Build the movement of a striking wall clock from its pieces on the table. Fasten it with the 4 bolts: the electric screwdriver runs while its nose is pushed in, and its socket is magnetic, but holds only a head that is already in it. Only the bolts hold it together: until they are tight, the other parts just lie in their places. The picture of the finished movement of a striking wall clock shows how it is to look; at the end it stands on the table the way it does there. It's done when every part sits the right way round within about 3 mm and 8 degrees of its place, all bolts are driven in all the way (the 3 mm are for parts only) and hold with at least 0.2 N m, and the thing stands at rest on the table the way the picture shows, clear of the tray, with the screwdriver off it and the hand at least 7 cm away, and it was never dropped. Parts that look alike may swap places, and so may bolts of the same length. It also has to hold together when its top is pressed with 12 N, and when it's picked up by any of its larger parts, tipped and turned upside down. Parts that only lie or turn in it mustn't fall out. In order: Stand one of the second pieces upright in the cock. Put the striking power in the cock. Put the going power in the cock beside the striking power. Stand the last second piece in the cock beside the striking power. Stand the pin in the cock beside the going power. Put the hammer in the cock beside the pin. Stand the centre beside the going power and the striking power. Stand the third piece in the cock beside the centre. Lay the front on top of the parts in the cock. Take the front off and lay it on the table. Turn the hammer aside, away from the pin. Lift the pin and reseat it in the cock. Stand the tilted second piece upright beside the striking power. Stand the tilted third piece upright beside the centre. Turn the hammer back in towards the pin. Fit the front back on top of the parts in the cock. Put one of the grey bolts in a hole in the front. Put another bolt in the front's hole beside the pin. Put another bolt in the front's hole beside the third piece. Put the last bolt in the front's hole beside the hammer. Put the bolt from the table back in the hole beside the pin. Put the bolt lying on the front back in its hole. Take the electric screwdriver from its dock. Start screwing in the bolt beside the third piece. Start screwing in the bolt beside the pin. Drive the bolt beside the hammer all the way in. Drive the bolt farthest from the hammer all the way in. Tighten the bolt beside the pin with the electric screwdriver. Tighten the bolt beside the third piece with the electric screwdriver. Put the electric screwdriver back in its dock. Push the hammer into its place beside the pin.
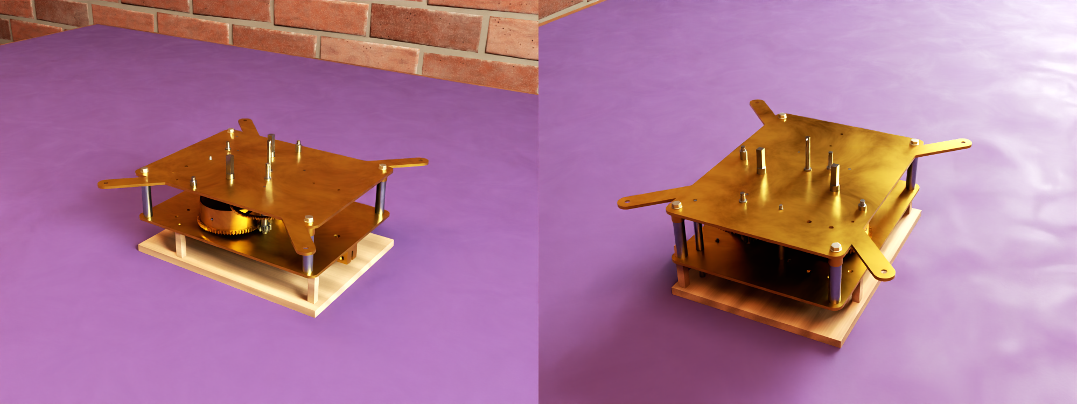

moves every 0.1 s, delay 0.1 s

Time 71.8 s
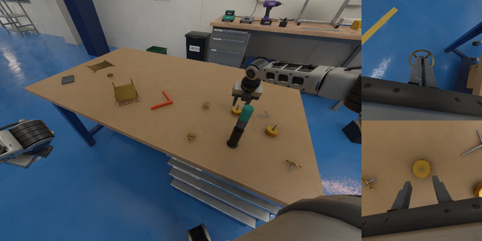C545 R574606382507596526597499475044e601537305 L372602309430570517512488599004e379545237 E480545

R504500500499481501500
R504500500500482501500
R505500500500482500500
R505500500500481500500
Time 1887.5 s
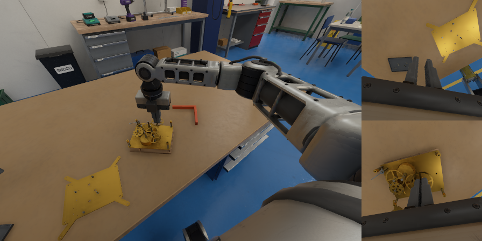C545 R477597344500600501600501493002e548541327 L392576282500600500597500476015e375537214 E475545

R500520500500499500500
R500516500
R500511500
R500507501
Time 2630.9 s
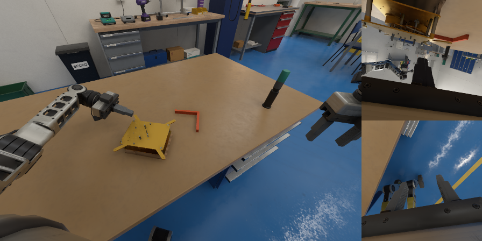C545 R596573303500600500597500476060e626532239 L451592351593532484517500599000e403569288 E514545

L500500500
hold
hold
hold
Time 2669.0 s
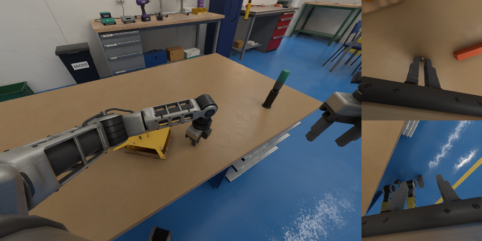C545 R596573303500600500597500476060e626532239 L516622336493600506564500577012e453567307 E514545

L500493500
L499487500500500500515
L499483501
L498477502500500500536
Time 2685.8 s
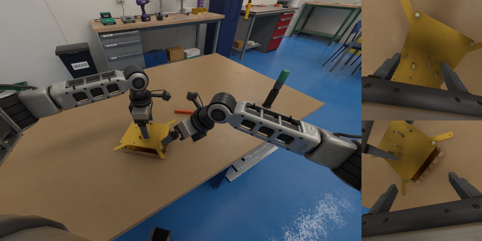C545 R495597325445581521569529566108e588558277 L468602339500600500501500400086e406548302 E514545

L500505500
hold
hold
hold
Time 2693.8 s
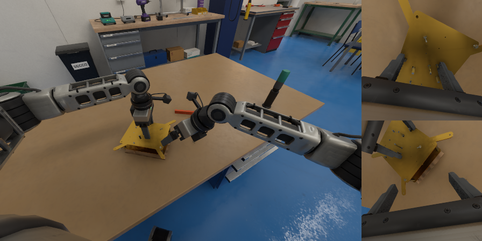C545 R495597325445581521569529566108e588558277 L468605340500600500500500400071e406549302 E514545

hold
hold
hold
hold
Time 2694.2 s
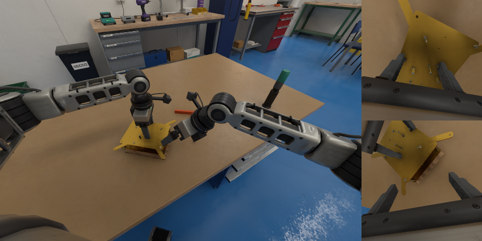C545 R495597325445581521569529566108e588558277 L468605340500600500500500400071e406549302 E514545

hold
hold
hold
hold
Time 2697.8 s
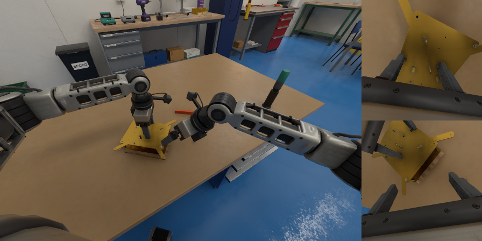C545 R495597325445581521569529566108e588558277 L468605340500600500500500400071e406549303 E514545

hold
L501499500
hold
hold
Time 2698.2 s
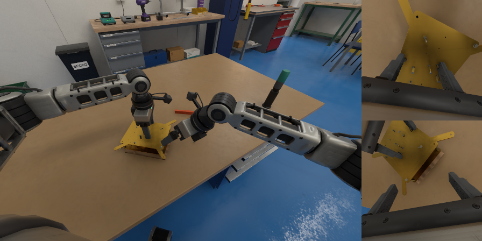C545 R495597325445581521569529566108e588558277 L468605340500600500500500400071e407549303 E514545

hold
hold
hold
hold
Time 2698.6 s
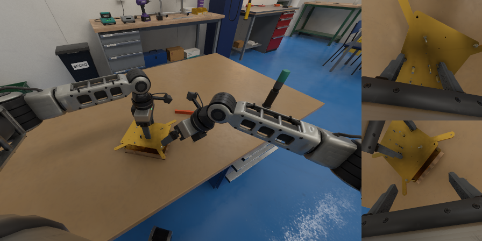C545 R495597325445581521569529566108e588558277 L469605340500600500500500400071e407549303 E514545

hold
hold
hold
hold
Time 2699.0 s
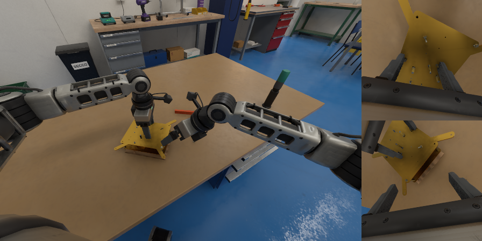C545 R495597325445581521569529566108e588558277 L469605340500600500500500400071e407549303 E514545

hold
hold
hold
hold
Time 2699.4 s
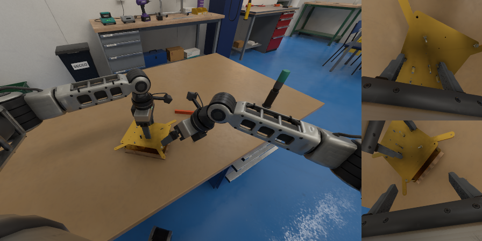C545 R495597325445581521569529566108e588558277 L469605340500600500500500400071e407549303 E514545

hold
hold
hold
hold
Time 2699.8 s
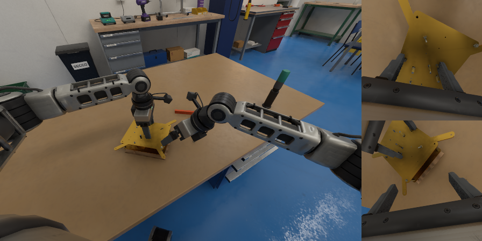C545 R495597325445581521569529566108e588558277 L469605340500600500500500400071e407549303 E514545

hold
hold
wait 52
L501499500500501500500
hold
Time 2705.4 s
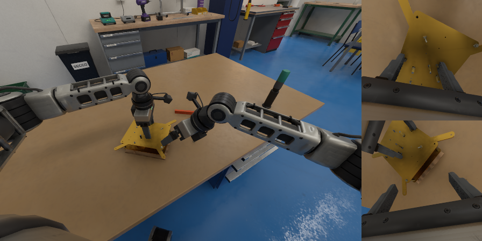C545 R495597325445581521569529566108e588558277 L469605340500600500500500400071e407549303 E514545

hold
L500500500
hold
hold
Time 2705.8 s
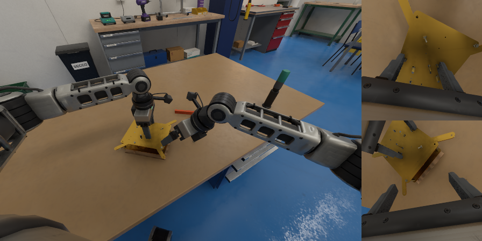C545 R495597325445581521569529566108e588558277 L469605340500600500499500400071e407549303 E514545

hold
hold
hold
hold
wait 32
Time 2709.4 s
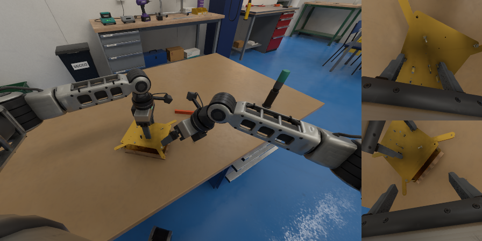C545 R495597325445581521569529566108e588558277 L469605340500600500499500400071e407549303 E514545

hold
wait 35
L499500500
hold
hold
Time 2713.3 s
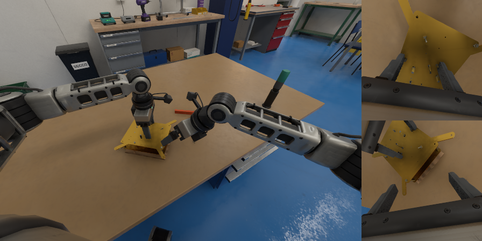C545 R495597325445581521569529566108e588558277 L469605340500600500499500400071e407549303 E514545

L499500500500500501500
hold
hold
hold
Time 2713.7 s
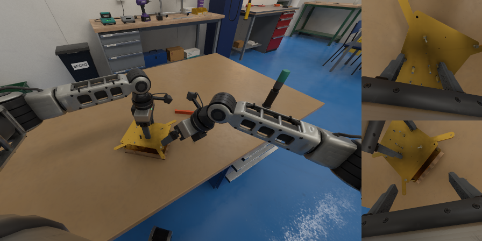C545 R495597325445581521569529566108e588558277 L468605340499600500499500400071e407549303 E514545

hold
hold
hold
hold
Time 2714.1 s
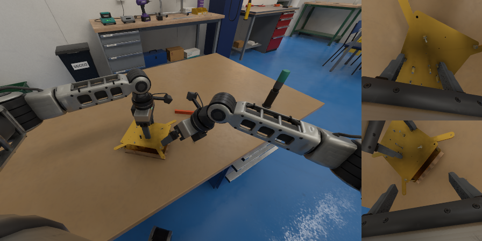C545 R495597325445581521569529566108e588558277 L468605340499600500499500400071e407549303 E514545

hold
hold
hold
hold
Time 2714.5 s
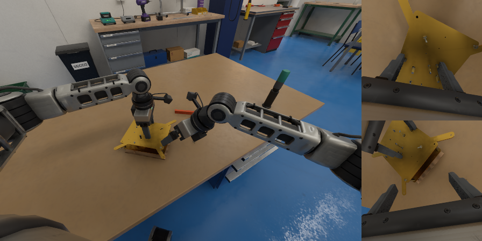C545 R495597325445581521569529566108e588558277 L468605340499600500499500400071e407549303 E514545

hold
hold
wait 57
L500500500500500500514
L500500500500500500513
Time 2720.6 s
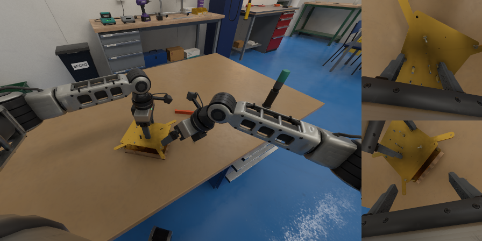C545 R495597325445581521569529566108e588558277 L468605340499600500499500400071e407549303 E514545

hold
hold
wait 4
L500498500
L501489501
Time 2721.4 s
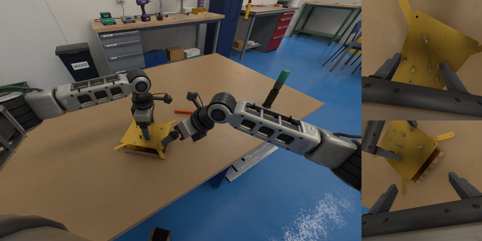C545 R495597325445581521569529566108e588558277 L468605340499600500499500400084e407549303 E514545

L501480500500500500505
L502476499
L502475499500500500517
L507476499
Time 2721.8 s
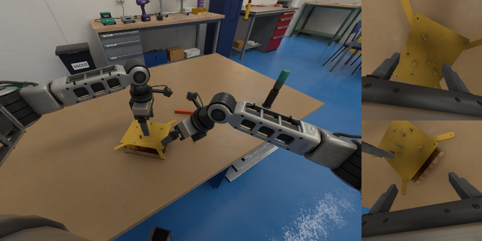C545 R495597325445581521569529566108e588558277 L469596340499600500500500400102e407546304 E514545

L510479499
L507487500
hold
hold
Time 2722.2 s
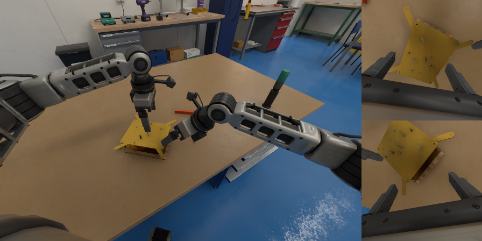C545 R495597325445581521569529566108e588558277 L472589340499600500499500400106e409544306 E514545

hold
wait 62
R501500500 L501501500500501500484
R512498497499500498500 L511506500500505499500e506499504
R527495492498500495500 L524513499499511499471
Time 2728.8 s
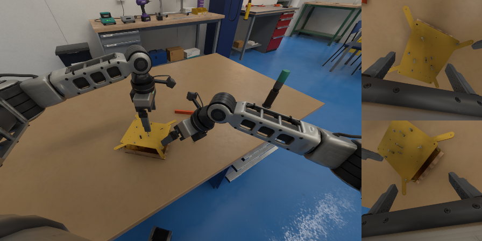C545 R496597325445581521569529566108e588558277 L472589340499600500499500400098e409544306 E514545

R539492490498500494500e526485490 L535518498499515498500
R545490489497500493500 L541523497499517498479
R548491489496500492500 L542524497499518498500
R548492490496500492500 L542522497499518497479
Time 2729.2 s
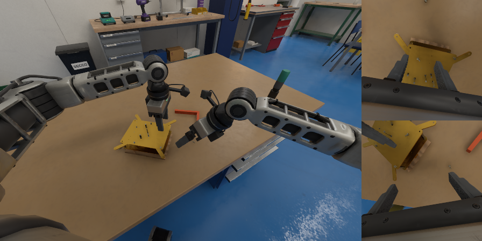C545 R511594321453586519572525565108e598553273 L486597339502600498478499402047e419547310 E514545

R549492491497500491500 L543521496500518497500
R549493491497499491500 L544522495500518497486
R550492491496499492500 L540520496500517497500
R550490490496500492500e521483480 L534517500500514497500
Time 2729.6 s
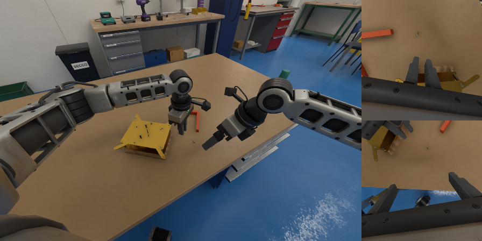C545 R532590316464592514574519564108e609547265 L505606337505600496452499412012e435552313 E514545

R548490488497500491500 L521511501500508498500
R547491487497500491500 L508504500500503499500
R547490488496500492500
R549490490496500492500
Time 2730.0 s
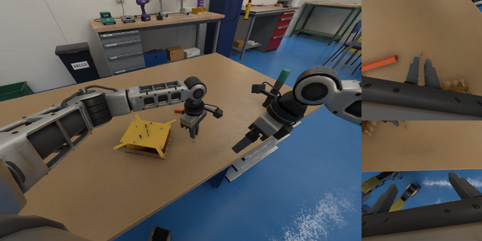C545 R554586311476597510576513564108e618540256 L514611337507600495440500420012e444554313 E514545

R550491492497500491500
R549490492497500491500
R548489492496500491500e508488482
R548490491496500492500
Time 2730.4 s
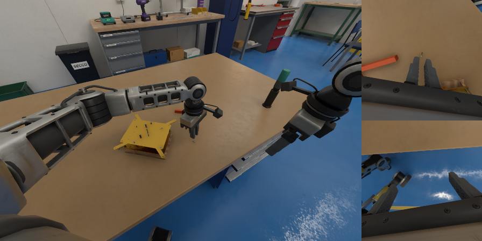C545 R575581307488599505577506563108e623536246 L514611337507600495441500420012e443554313 E514545

R543491491497500493500
R536492492498501494500
R521493496499500496500
R508497499
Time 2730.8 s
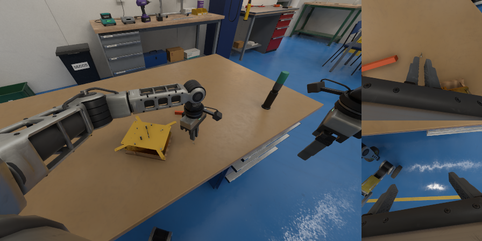C545 R592580304497600501578502563108e626535239 L514614337507600495441500420012e444555313 E514545

R501500500500500499500
hold
hold
hold
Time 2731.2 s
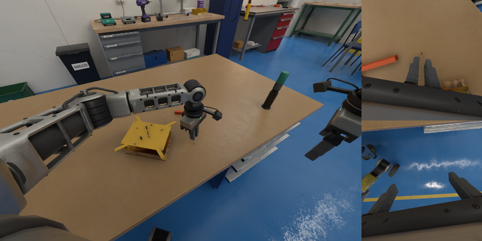C545 R596579303500600500578500563108e626534239 L514613337507600495441500420012e444555313 E514545

hold
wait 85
L499506501
L498516502500501500500
L497521503
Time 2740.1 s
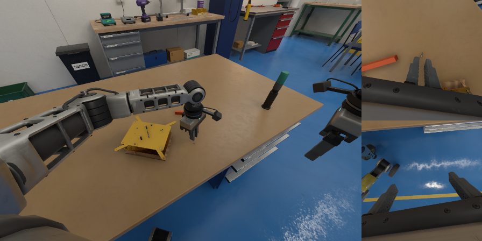C545 R596579303500600500578500563108e626534239 L514615338507600495440500420012e444556313 E514545

L498519503500501500500
L498514502
L499510501
L500507500
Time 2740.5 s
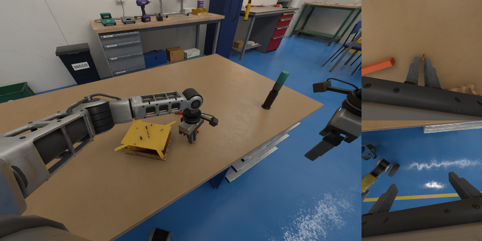C545 R596579303500600500578500563108e626534239 L513623339507600495439500420012e444559312 E514545

hold
L500501500
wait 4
L499501500
L499502500
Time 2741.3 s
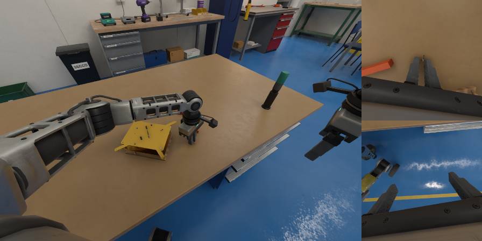C545 R596579303500600500578500563108e626534239 L513624339507600495439500420012e445560311 E514545

hold
L500501500500500500488
hold
hold
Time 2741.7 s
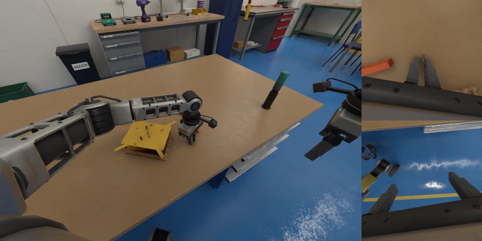C545 R596579303500600500578500563108e626534239 L513624339507600495439500420006e444560311 E514545

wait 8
L500497500
L500492501
L500485501
L500480501
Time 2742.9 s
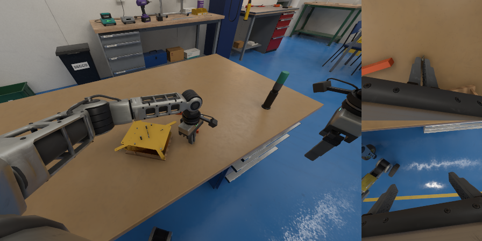C545 R596579303500600500578500563108e626534239 L513623339507600495439500420006e444559311 E514545

L500478500
L500479499
L500487499
hold
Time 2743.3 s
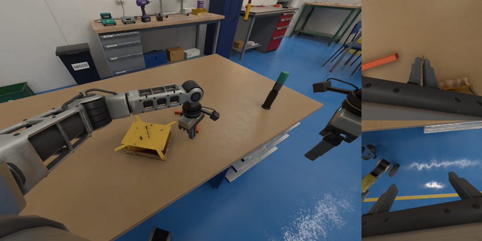C545 R596579303500600500578500563108e626534239 L513614339507600495439500420006e443556313 E514545

hold
hold
L500500500
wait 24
L497497501500495499500
L493494502499489497500
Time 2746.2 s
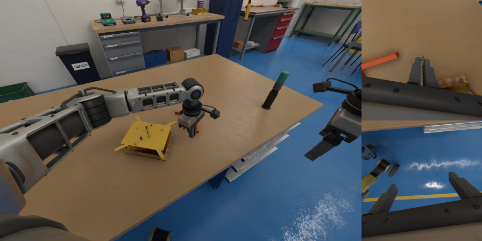C545 R596579303500600500578500563108e626534239 L513613339507600495439500420006e443555313 E514545

L490492503498484496500
L489491503498483496500
L490491502498482495500
L490492502497482495500e481498497
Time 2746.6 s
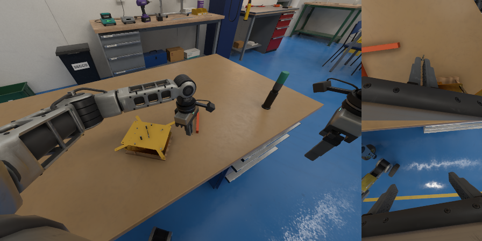C545 R596579303500600500578500563108e626534239 L509609340513599495457501409006e436555312 E514545

L490492502496483496500
L491490502496483496500
L491491502496483495500
L490491503496483495500
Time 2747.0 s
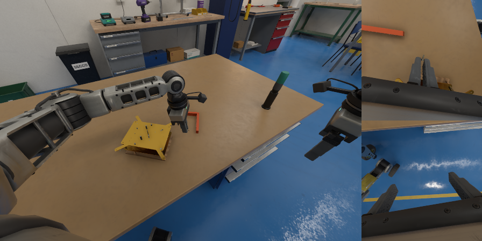C545 R596579303500600500578500563108e626534239 L505605341521598495483498401006e429555311 E514545

L490491503496483495500
L490492502495483496500
L489492502495483496500
L489491502495483495500
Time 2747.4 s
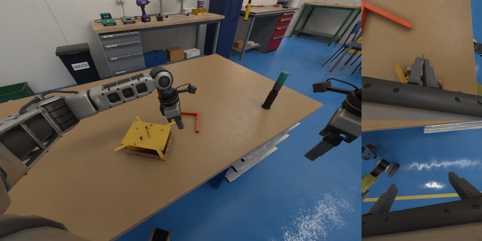C545 R596579303500600500578500563108e626534239 L500602342530595496509493401006e422555308 E514545

L490491501494483495500
L492491501493484495500
L492491502493484495500
L490491503493484495500
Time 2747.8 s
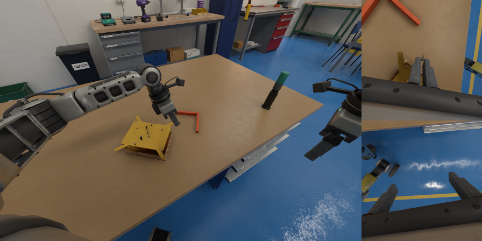C545 R596579303500600500578500563108e626534239 L496598342538593496533482407006e416556305 E514545

L490490503493484495500
L490491503493484495500
L490492502492484495500
L490491502491484495500
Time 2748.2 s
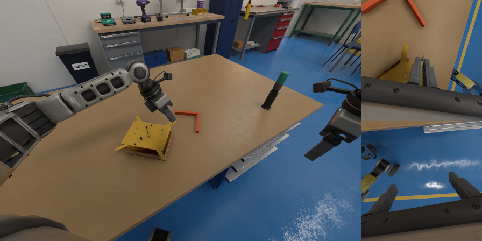C545 R596579303500600500578500563108e626534239 L492593344546589497553470421006e410555302 E514545

L490490503491485496500
L491490503491485495500e489494495
L490491504491485495500
L490491504491485495500
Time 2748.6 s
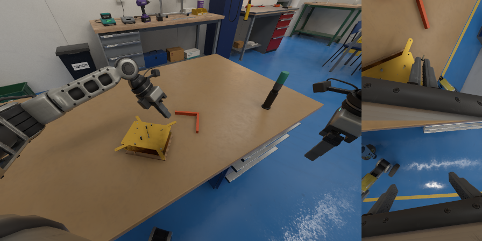C545 R596579303500600500578500563108e626534239 L487589345553585497567456440006e405554300 E514545

L490493503490485495500
L490495503490486495500
L490496502490486495500
L490498502489486495500
